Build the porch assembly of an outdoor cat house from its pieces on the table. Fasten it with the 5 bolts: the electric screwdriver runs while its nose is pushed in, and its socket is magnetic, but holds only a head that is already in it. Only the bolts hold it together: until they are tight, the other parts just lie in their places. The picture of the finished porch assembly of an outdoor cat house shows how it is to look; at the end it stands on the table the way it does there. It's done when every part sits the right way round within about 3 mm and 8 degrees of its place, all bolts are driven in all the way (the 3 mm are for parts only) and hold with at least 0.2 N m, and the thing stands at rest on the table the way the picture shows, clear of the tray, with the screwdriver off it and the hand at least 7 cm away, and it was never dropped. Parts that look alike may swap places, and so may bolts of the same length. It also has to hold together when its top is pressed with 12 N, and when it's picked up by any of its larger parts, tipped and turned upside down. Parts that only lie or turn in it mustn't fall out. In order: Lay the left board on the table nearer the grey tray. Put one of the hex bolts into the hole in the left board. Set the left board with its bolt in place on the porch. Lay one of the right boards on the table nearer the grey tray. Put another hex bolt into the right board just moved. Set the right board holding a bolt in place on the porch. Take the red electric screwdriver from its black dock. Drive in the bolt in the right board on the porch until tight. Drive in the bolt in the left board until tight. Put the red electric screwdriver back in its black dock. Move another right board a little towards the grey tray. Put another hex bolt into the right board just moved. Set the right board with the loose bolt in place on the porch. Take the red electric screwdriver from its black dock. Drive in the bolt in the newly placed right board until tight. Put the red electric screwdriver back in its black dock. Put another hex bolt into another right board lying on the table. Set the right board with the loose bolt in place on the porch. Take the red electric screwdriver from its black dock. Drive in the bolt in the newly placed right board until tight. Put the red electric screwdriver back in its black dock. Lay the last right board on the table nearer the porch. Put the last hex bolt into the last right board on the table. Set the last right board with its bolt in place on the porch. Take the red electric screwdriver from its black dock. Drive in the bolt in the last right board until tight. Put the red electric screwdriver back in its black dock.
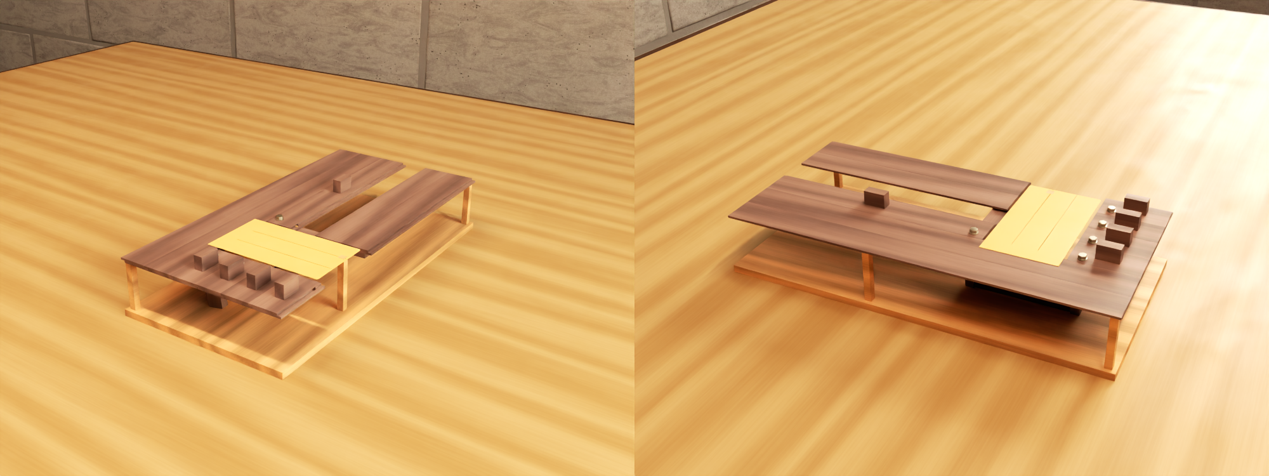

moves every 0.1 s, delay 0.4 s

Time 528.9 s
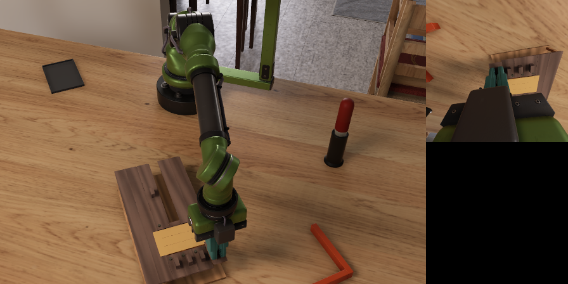C542 R500695388500600500407500464007e489621463

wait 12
R500501500500501500500
R499502500
R499503501500501500500
R499504501500502500500
R500505501
R500505500
R500504500
R500503500
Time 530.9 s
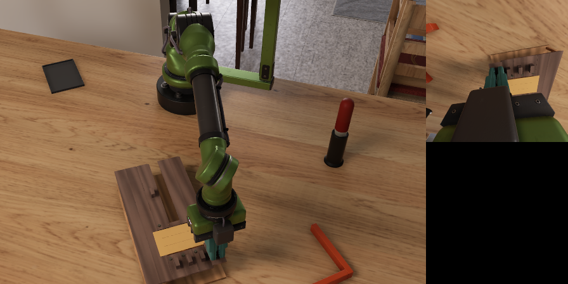C542 R500696388500600500406500465007e489621463

R500502500
R500501500
hold
hold
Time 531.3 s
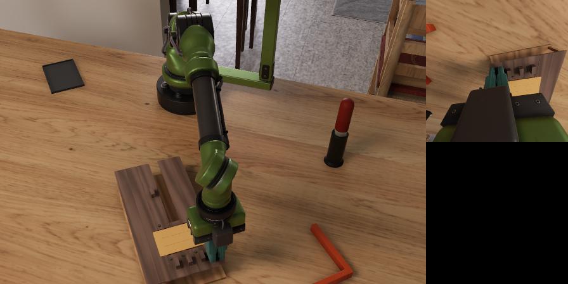C542 R500698388500600500406500466007e489621463

hold
hold
hold
hold
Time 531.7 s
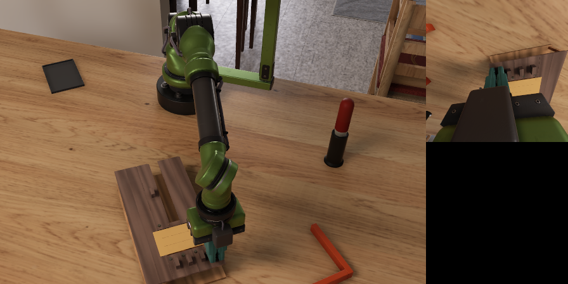C542 R500698388500600500406500467007e489621463

hold
hold
hold
hold
